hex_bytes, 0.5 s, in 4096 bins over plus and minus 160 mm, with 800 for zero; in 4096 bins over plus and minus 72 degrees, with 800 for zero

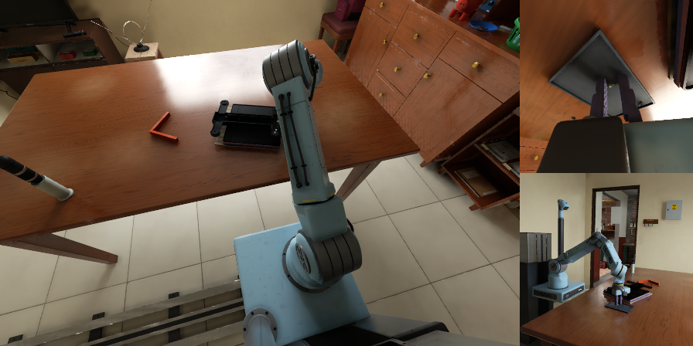R 179 597 686, -1 100 0, -94 -1 35, 16. Base. Camera 613, 0 84 54, 100 0 0

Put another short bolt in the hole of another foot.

7FC7F579A800800800BD5800800800
